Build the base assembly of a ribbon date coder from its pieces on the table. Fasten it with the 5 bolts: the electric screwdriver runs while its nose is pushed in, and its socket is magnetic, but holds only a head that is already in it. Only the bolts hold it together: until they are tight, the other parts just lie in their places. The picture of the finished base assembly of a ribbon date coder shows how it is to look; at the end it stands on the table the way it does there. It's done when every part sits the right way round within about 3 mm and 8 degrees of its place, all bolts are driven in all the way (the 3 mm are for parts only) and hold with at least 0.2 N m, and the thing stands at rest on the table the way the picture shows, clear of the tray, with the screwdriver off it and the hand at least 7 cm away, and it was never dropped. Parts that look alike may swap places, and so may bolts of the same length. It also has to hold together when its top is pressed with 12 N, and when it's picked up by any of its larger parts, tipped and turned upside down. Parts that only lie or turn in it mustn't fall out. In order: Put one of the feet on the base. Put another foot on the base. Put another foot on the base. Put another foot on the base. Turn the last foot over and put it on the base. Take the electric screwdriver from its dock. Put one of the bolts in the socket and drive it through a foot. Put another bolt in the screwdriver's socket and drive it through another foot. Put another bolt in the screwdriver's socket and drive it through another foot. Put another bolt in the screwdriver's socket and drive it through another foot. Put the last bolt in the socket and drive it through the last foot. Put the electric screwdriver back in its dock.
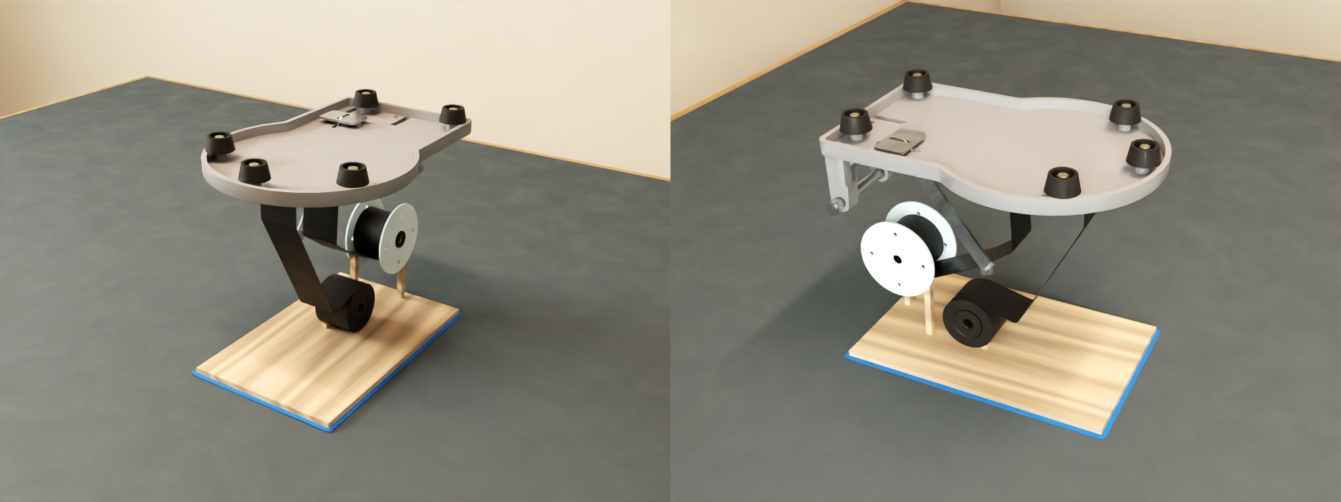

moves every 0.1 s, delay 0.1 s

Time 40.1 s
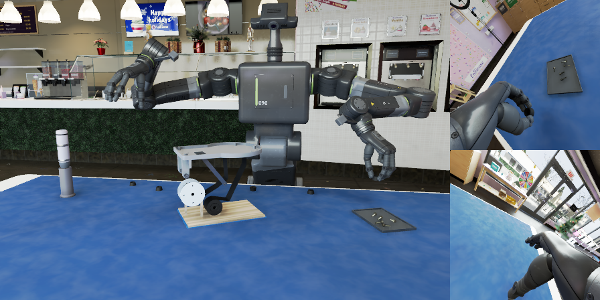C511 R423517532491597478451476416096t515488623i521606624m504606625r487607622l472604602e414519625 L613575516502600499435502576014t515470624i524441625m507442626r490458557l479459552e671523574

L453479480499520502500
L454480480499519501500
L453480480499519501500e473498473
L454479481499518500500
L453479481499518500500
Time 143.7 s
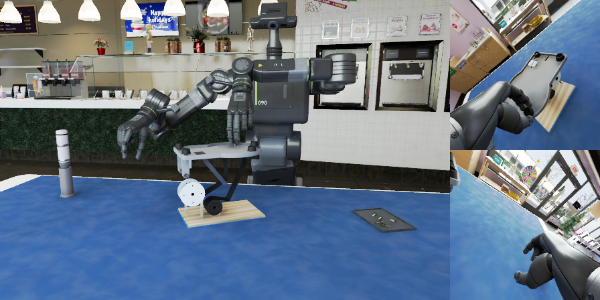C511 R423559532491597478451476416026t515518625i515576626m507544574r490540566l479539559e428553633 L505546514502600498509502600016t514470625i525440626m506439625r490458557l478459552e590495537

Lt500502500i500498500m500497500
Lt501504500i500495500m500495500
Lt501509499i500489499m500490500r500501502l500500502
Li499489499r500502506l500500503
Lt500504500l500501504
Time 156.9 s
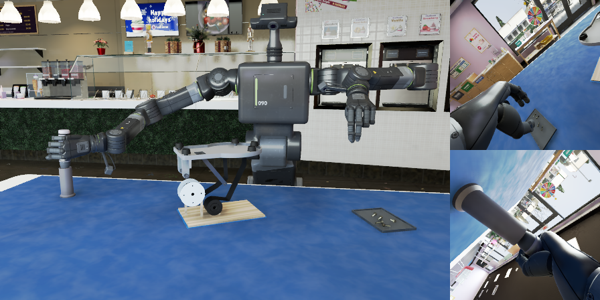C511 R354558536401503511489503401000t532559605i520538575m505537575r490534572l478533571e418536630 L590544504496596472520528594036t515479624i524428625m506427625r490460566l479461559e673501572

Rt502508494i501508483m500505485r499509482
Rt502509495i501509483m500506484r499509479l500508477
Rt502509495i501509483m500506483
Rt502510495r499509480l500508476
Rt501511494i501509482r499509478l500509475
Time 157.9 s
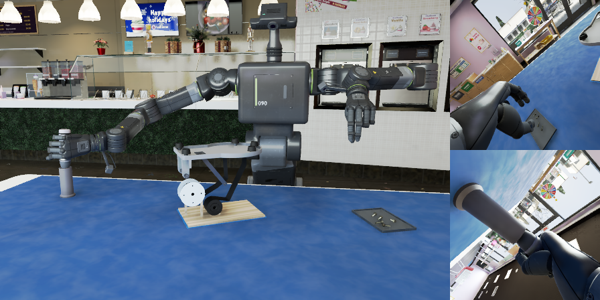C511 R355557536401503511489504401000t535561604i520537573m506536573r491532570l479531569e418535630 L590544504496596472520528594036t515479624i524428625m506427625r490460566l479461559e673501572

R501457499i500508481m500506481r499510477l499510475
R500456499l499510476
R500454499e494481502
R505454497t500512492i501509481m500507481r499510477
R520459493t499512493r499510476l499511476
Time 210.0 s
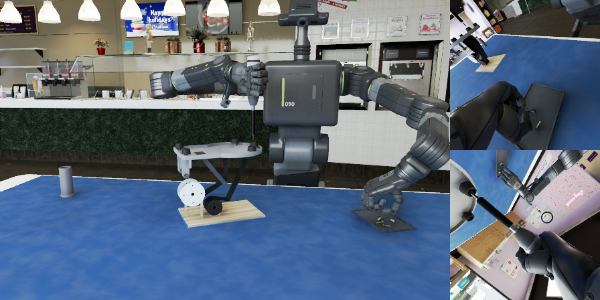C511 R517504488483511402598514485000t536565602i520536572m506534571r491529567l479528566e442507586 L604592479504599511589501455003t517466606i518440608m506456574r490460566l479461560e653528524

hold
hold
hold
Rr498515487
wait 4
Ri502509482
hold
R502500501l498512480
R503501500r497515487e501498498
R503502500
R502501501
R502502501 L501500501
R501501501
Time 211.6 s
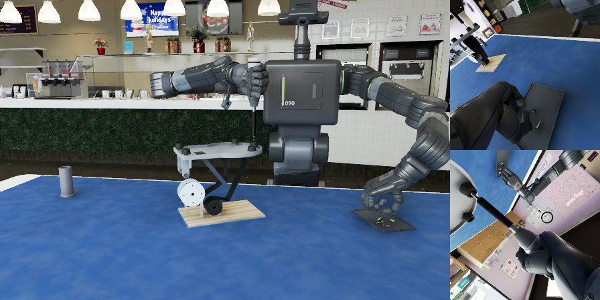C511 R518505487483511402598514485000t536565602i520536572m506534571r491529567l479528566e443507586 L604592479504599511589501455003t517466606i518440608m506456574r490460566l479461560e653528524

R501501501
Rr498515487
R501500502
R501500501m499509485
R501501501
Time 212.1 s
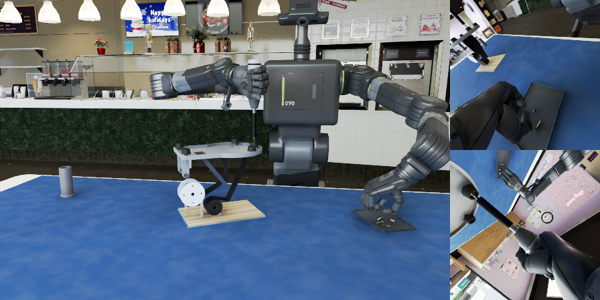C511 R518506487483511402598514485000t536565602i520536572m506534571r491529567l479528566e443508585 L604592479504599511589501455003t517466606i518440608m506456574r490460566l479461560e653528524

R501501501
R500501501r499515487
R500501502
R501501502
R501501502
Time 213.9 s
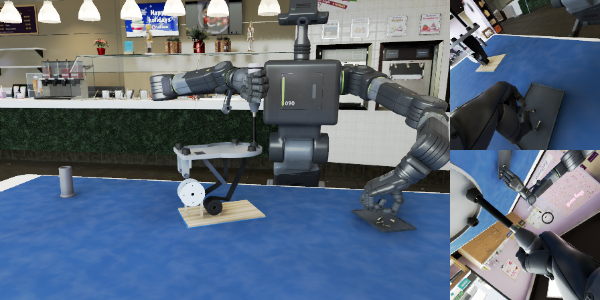C511 R518509487483511402598514485000t536565602i520536572m505534571r491529567l479528566e443509586 L604592479504599511589501455003t517466606i518440608m506456574r490460566l479461560e653528524

Rl498512480
hold
hold
hold
Rr497514487
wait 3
Rm500509484l499513480
Rr498515487
hold
R500499501
R500499500
Rr499515487
R501499499
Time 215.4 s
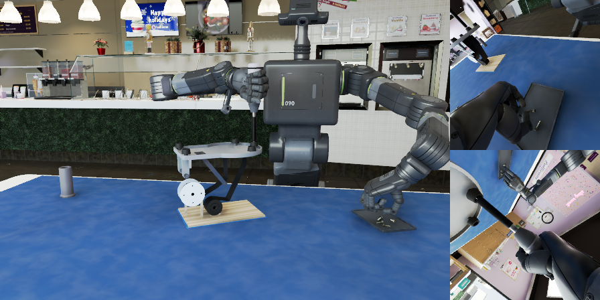C511 R518509487483511402598514485000t536565602i520536572m505534571r491529567l479528566e443509586 L604592479504599511589501455003t517466606i518440608m506456574r490460566l479461560e653528524

hold
hold
hold
hold
Rt497507496
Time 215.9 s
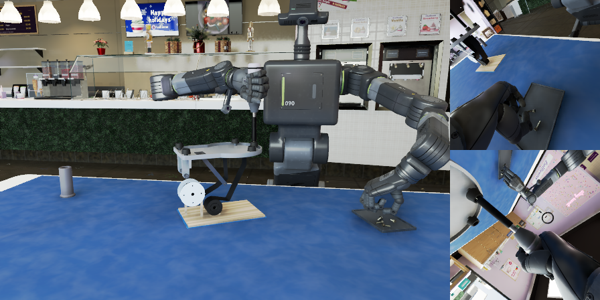C511 R518509487483512402598514485000t536565602i520536572m505534571r491529567l479528566e443509585 L604592479504599511589501455003t517466606i518440608m506456574r490460566l479461560e652528524

R501499503
hold
hold
hold
Ri502509481
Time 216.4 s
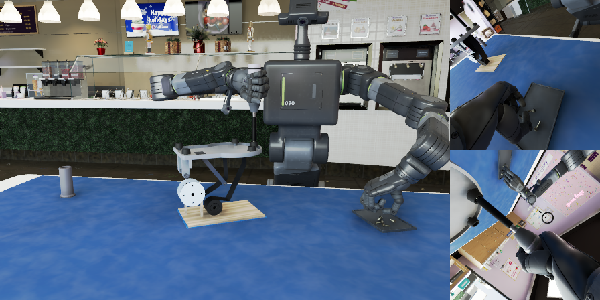C511 R518509487483511402598514485000t536565602i520536572m505534571r492529567l479528566e443509585 L604592479504599511589501455003t517466606i518440608m506456574r490460566l479461560e652528524

hold
Rt498508495r498515487
hold
Rl498512480
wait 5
Rr497514487
hold
hold
hold
hold
Rr498515487
R501501501l499513479
R501503501
R500506501
R500506500r499515487
R500505500
hold
R500504500
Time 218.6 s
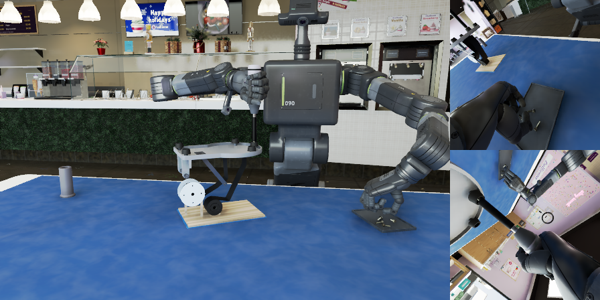C511 R518510487483512402598514485000t536565602i520536572m505534571r491529567l479528566e443510585 L604592479504599511589501455003t517466606i518440608m506456574r490460566l479461560e652528524

R500504500
R500505500t498508494
hold
R500504500
R500504500
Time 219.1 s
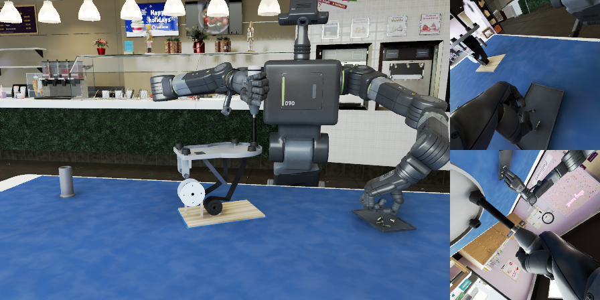C511 R518510487483512402598514485000t536565602i520536572m505534571r491529567l479528566e443510585 L604592479504599511589501455003t517466606i518440608m506456574r490460566l479461560e652528524

R500504500
hold
R500505500t497507496l498512480
hold
hold
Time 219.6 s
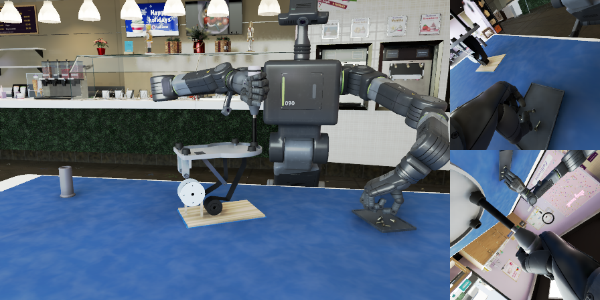C511 R518511487483513402598514485000t536566601i520536572m505534571r491529567l479528566e443510585 L604592479504599511589501455003t517466606i518440608m506456574r490460566l479461560e652528524

hold
hold
R500504501r498515487
R500505501l499513480
hold
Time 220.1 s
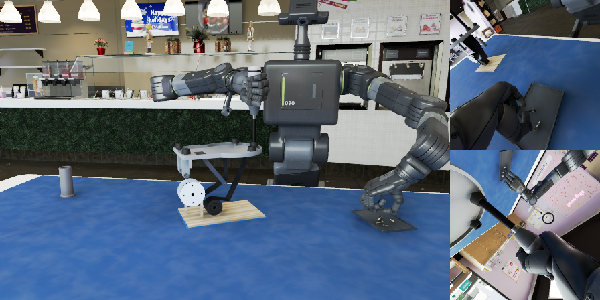C511 R518511486483513402598514485000t536565602i520536572m505534571r491529567l479528566e443510585 L604592479504599511589501455003t517466606i518440608m506456574r490460566l479461560e652528524

Rt498507496
hold
hold
hold
Ri501509482
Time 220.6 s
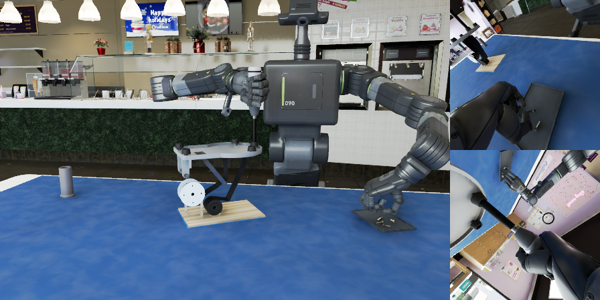C511 R518511487483513402598514485000t536565602i520536572m505534571r491529567l479528566e443510585 L604592479504599511589501455003t517466606i518440608m506456574r490460566l479461560e652528524

R500505501
hold
Ri502509482
hold
hold
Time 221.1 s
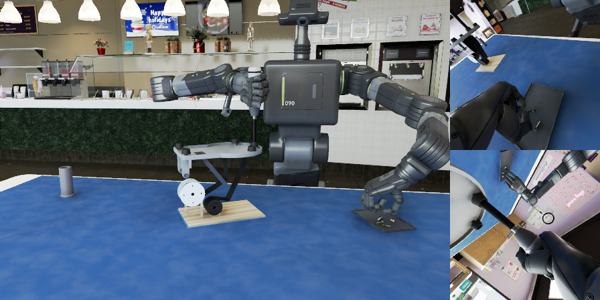C511 R518512487483513402598514485000t536565602i519536572m505534571r491529567l479528566e443510585 L604592479504599511589501455003t517466606i518440608m506456574r490460566l479461560e652528524

R500504500
hold
hold
hold
hold
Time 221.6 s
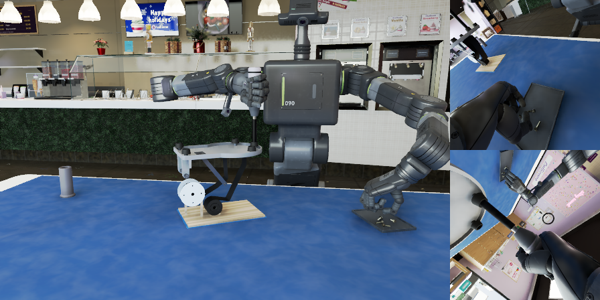C511 R518512487483513402598514485000t536565602i519536572m505534571r491529567l479528567e443510585 L604592479504599511589501455003t517466606i518440608m506456574r490460566l479461560e652528524

hold
hold
hold
hold
hold
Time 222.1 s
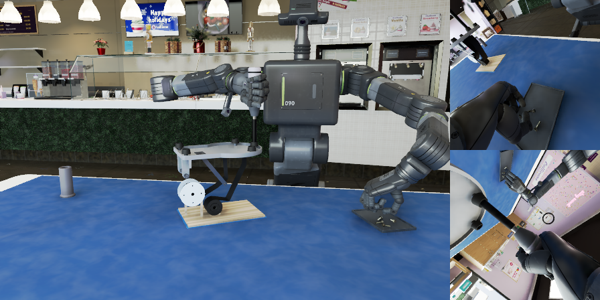C511 R518512487483513402598514485000t536565602i519536572m505534571r491529567l479528567e443510585 L604592479504599511589501455003t517466606i518440608m506456574r490460566l479461560e652528524

Rt498507496
Rl498512479e505536500
hold
hold
Rl499512479
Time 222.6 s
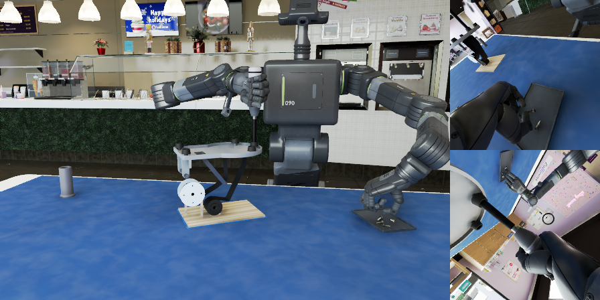C511 R518512487484513402598514486000t536565602i519536572m505534571r491529567l479528566e444517585 L604592479504599511589501455003t517466606i518440608m506456574r490460566l479461560e652528524

R500505501
hold
Rm501508484
hold
hold
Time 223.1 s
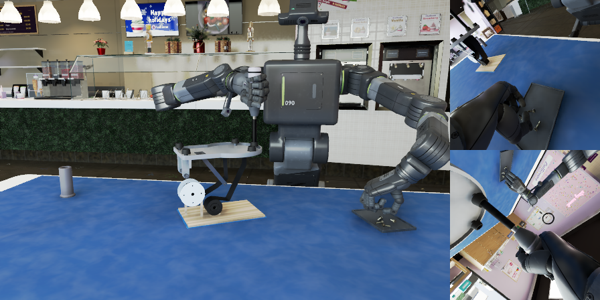C511 R518512487483513402598514485000t536565602i520536572m506534571r491529567l479528566e444518585 L604592479504599511589501455003t517466606i518440608m506456574r490460566l479461560e652528524

Ri503509482
hold
hold
R500504501m500508484
R500503501i502509482
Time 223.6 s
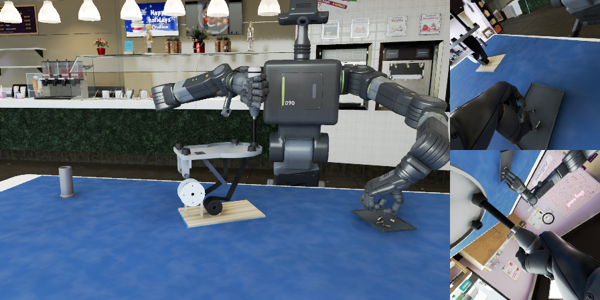C511 R518512487483513402598514485000t536565602i520536572m506534571r491529567l479528566e444518585 L604592479504599511589501455003t517466606i518440608m506456574r490460566l479461560e652528524

R500501502l499513479
R500499502
R500497502t498507495
R501497502
R501497502
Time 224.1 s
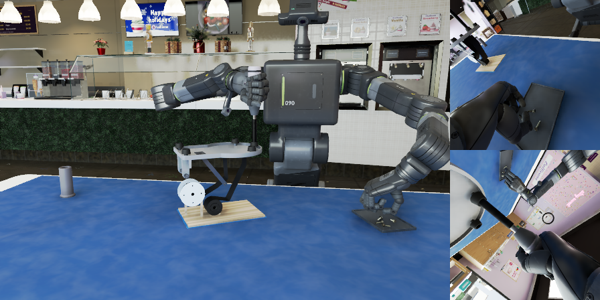C511 R518511487483513402598514485000t536565602i520536572m506534571r491529567l479528566e444518585 L604592479504599511589501455003t517466606i518440608m506456574r490460566l479461560e652528524

R501496502m499509484
R501495502
R501492502
R500490502
R500488501t497507496
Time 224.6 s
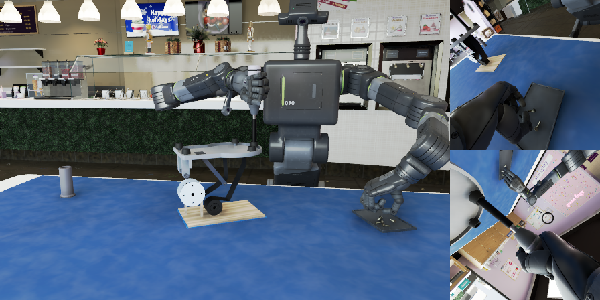C511 R518509487483511402598514485000t537565601i520536572m505534571r491529567l479528566e444517585 L604592479504599511589501455003t517466606i518440608m506456574r490460566l479461560e652528524

R500487501
R501485501
R501486501
R501489501r497514487
hold
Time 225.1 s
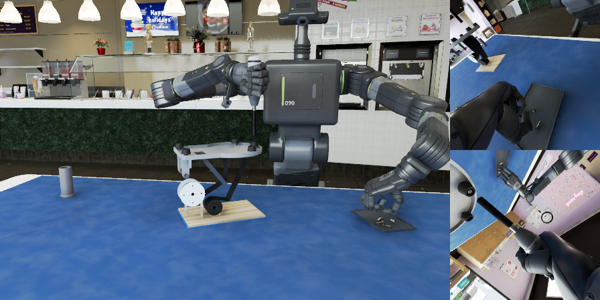C511 R518504487483511402598514485000t536565602i520536572m505534571r491529567l479528566e444514584 L604592479504599511589501455003t517466606i518440608m506456574r490460566l479461560e652528524

hold
Ri501509482m500509485
hold
Rr498515487
hold
Rt498506496
hold
Ri502509482r499515487
hold
Rt498506497
hold
hold
hold
Rl498512480
hold
Rl499512480
hold
hold
hold
Rr498515488
hold
hold
Rt498507496
hold
hold
Rt497507495
Rr497514487
hold
hold
hold
hold
hold
Rr498515487
hold
Rt498506496m501508484r499515487
hold
hold
Rt498506497i502509482
hold
Rm500509484
hold
hold
hold
Rm499508484
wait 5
Rr497515487
hold
hold
hold
hold
Rr498515487
hold
L501500503
Rt498507496m500509485 L501502504
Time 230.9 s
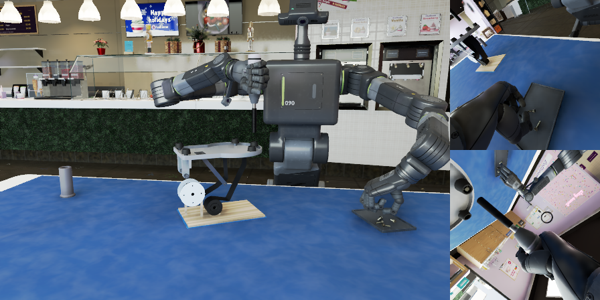C511 R518503487483511402598514485000t536565602i520536572m505534571r491529567l479528566e444514584 L604592479504599511589501455003t517466606i518440608m506456574r490460566l479461560e652528524

L501505505
Rr499515487 L501508504
Rl498512479 L501509503
L500508501
L500506501
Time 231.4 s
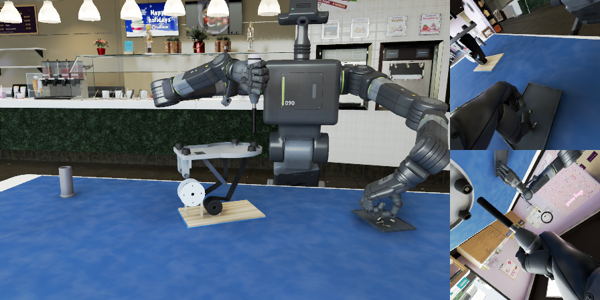C511 R518503487483511402598514485000t536565602i520536572m505534571r491529567l479528566e444514584 L604595481504599511589501455003t517466606i518440608m506456574r490460566l479461560e653529525

L500504501
Rt498507495
Rl499513479
L501499501
hold
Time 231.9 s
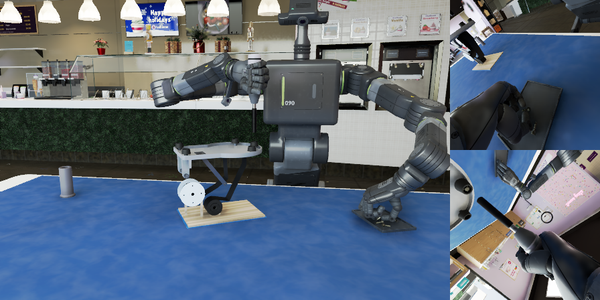C511 R518503487483511402598514485000t536565602i520536572m505534571r492529567l479528566e444514584 L604597481504599511589501455003t517466606i518440608m506456574r490460566l479461560e652530525

hold
Rr498515488
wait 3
L500499501
Rr497514487 L500500501
L500501501
Rt497506497 Lt500499500i500501500
Lt500496500i500505500
L501501501
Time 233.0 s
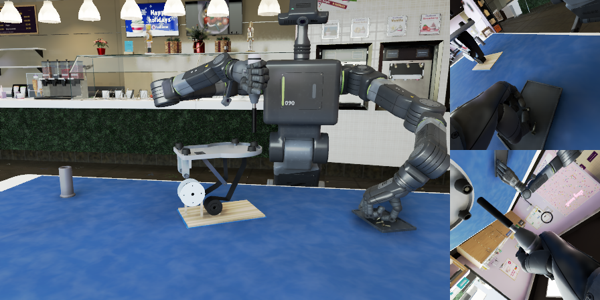C511 R518503487483511402598514485000t536565602i520536572m505534571r491529567l479528566e444514584 L604598481504599511589501455002t517465606i518440607m506456574r490460566l479461560e652530525

Li500505500
Rr498515487 Li500504500
Lt500499501i500504501
hold
Rr499515487 Lt500500499i500502499l500500499
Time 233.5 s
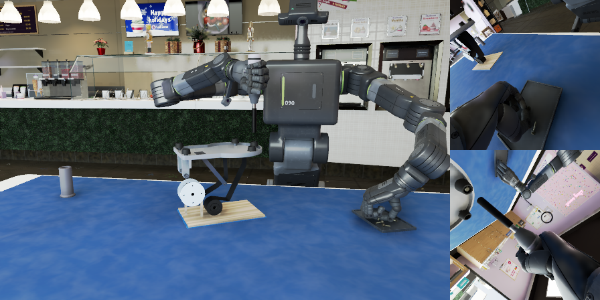C511 R518503487483511402598514485000t536565602i520536572m505534571r491529567l479528566e444514584 L604598481504599511589501455000t517462606i519446608m506456574r490460566l479461560e652531525

L501501501t501495496i501506496m500500497r500500498l501499498
Lt501490493i502509493r500500497l501500497
Lm500500497r500500497l501500497e496518506
Rt498507496 Lt501492496i502508495m500500497r500500497l500500497
Rl498512480 Li501509495m500500497r500500497
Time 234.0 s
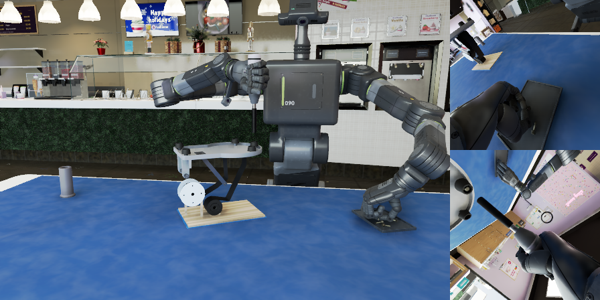C511 R518503487483511402598514485000t536565602i520536572m505534571r492529567l479528566e444514584 L604598481504599511589502455000t518461604i520448607m506456571r490460563l479461557e651533526

Lm500500497r500500497l500500498
L501498501m500500497r500499497l501499498
L501495501m500500497l501499498
L501492500t502491496m500500497r500499498l500499498
Rr498515488 L501490500i502510494m500500497r500499498
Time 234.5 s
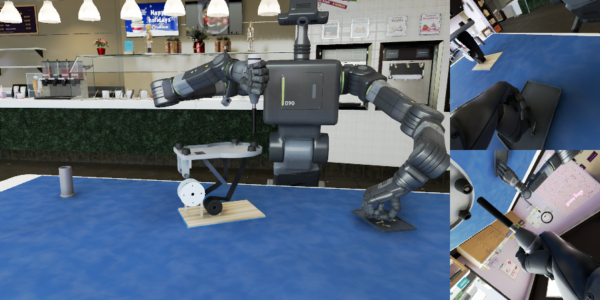C511 R518503487483511402598514485000t536565602i520536572m505534571r492529567l479528566e444514584 L604597481504599511589501455000t517461605i520448607m506456566r490459559l479460553e651535527

L501490501m500499498l500499499
L500491501l500499499
Rt497507495 L500494501m500499499r500499499
Rl499513479 Lt501490494l500499499
hold
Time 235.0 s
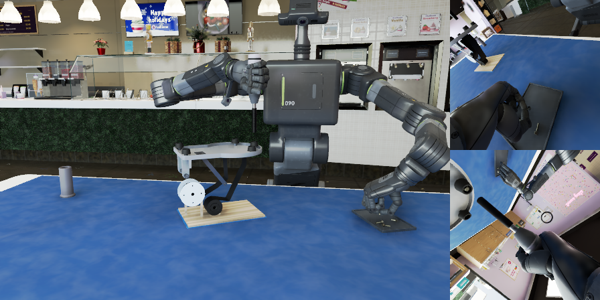C511 R518503487483511402598514485000t536565602i520536572m505534571r491529567l479528566e444514584 L604594481504599511589501455000t518461605i519449608m507455563r490458557l478458551e653534527

Lr499499499
hold
hold
Rr497514487
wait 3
Lt501490495
Rm500508484r498515487 Li502509493
Rt498506497
hold
hold
Rr499515487
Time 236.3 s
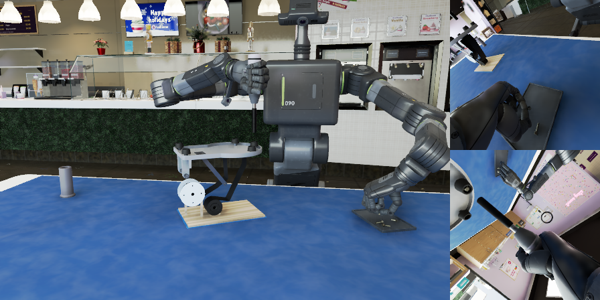C511 R518503487483511402598514485000t536565602i520536572m506534571r491529567l479528566e444514584 L604594481504599511589501455000t518461606i520448608m506455563r490457556l478458551e653534527

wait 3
Li502510493
R501498501501500499500l498512480 L501499501500499500500
R501495499503502496500 L501499501501496500500
R504495496507505493500 L502498501502491499500t502491495
R515498491512510490500 L504497501503484499500
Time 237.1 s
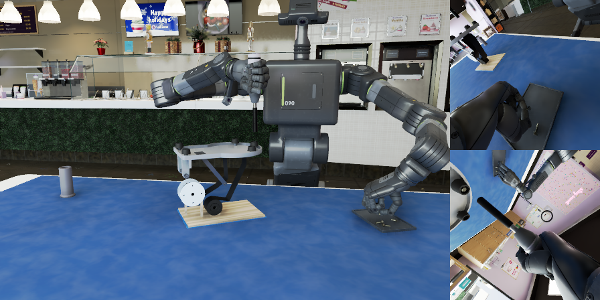C511 R518502487482514403598511483000t536565602i520536572m506534571r492529567l479528566e444514583 L604594481504599512591501458000t518461606i519448608m507455563r490457556l478458551e653534527

R526505488516514489500t498507496 L508497502504478499500
R536513487519517489500 L510497502505474499500
R540519487520518490500r498515487e543500445 L511496502506472499500
R542525490519518491500 L511495503506472500500
R542529492517518491500l499513479 L512495503506472500500
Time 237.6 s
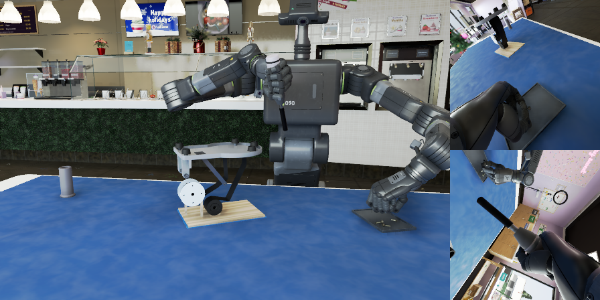C511 R532509480464545418592503461000t536565602i520536572m506534571r491529567l479528566e458515562 L607592482499598521600501498000t518461606i519448608m507455563r490457556l478458551e663535532

R541532494514516491500t498507495 L512496504505472501500e530499517
R541534495512515491500 L512495503505472501500
R540535496508513490500 L512496503506472502500
R540536497505512489500m500509485r497515488 L511496503506472503500
R538537497501509487500 L511498503505472503500
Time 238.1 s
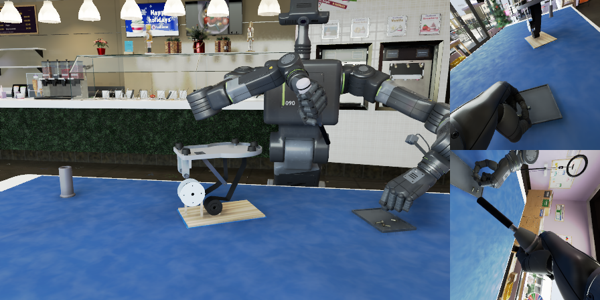C511 R550525477454565439580501441000t536565602i520536572m506534571r491529567l479528566e482521546 L612591483487596526592501540000t518461606i519448608m507455563r490457556l478458551e677535541

R537538497499507486500e529529497 L511498503505472503500
R535539495496505486500 L511498503504473504500
R533540493495504486500 L511499502504473504500
R531541491494503485500t497506496 L512500502504473504500e520489519
R528542490494502485500r498515487 L512500502503473505500
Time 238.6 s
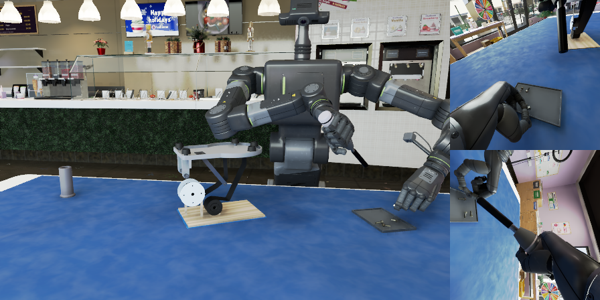C511 R570548474463574443569481431000t536565602i520536572m506534571r491529567l479528566e497536545 L616590483467592523559501581000t518461606i519448608m507455563r490457556l478458551e689533552

R525544488495501485500 L511501502502474505500
R523545487496501486500e520529512 L510502502502476504500
R521545486497502486500 L509502501502478504500
R519545487498502487500t498506497r499515488 L508502501501479504500
R516540490500502489500e522517510 L507502501501481504500
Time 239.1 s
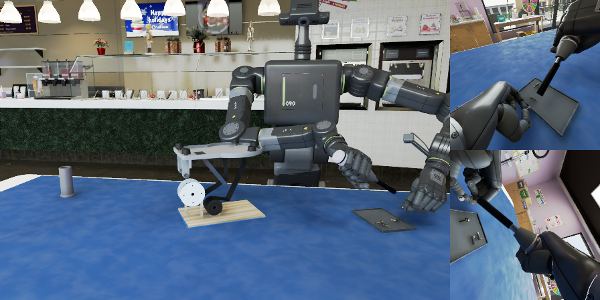C511 R582571467479577440559461429000t536566601i520536572m506534571r491529567l479528566e508551551 L621591482453588509521501598000t518461606i519448608m507455563r490457556l478458551e696528560

R512534494501502491500e516508505 L507502502501482504500
R508524498501502493500e510501501 L506502501500482504500
R504515501501501495500l499512480 L506502501500482503500
R502505502 L505502501500484503500
L505502501500487503500t501491495
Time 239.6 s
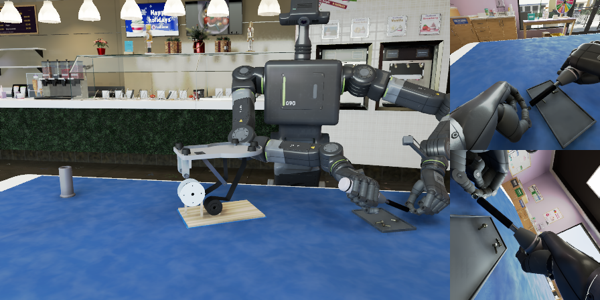C511 R587585465486580442551455427000t536565602i520536572m506534571r491529567l479528566e515555553 L624592481447585494490501600000t518461606i519448608m507455563r490457556l478458551e699529565

R499498501m499509485 L504501501499490502500
L502499500499493501500
hold
hold
Rl498512480
